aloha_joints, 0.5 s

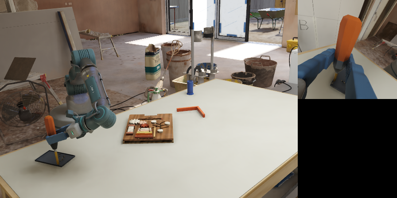R joints 21 54 68 -55 103 -49, 497 -385 136, -74 -57 -37, -62 79 1, 33. Torso joints 16. Base. Camera 1688 -878 713, -71 62 -34, 67 74 -5
[0.358, 0.935, 1.185, -0.953, 1.798, -0.851, 0.37, 0.016, 0.000, 0.000, 0.000]

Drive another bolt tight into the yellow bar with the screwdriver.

[0.416, 0.831, 1.248, -0.820, 1.700, -0.809, 0.22, 0.016, 0.000, 0.000, 0.000]
